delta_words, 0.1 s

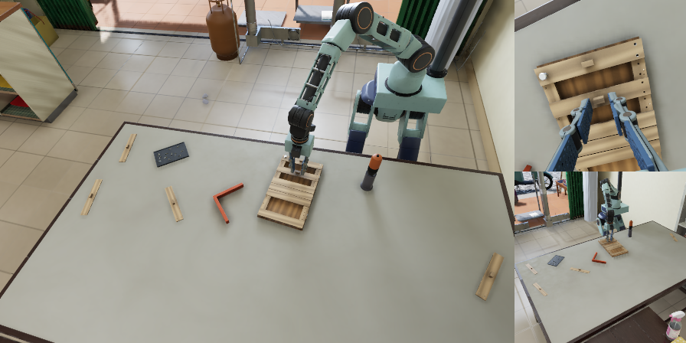R 90 973 738, 0 100 0, 93 0 -37, 30. Base. Camera 1025, -6 80 60, 100 8 0

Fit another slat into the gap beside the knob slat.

R right 5 up 20 near 8 cw 2 B500500500
